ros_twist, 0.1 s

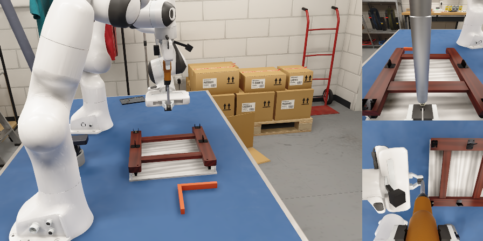R 404 171 331, 0 0 -100, 0 -100 0, 35. L 401 182 141, 0 -97 -25, -100 0 0, 2. Camera 319 -1138 618, 9 92 -38, 99 -11 -3

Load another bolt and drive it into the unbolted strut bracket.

right_twist: {linear: {x: -0.001, y: 0.002, z: -0.010}, angular: {x: 0.00, y: 0.00, z: 0.00}}
right_gripper: {position: 0.000}
left_twist: {linear: {x: 0.000, y: 0.000, z: 0.000}, angular: {x: 0.00, y: 0.00, z: 0.00}}
left_gripper: {position: 0.000}
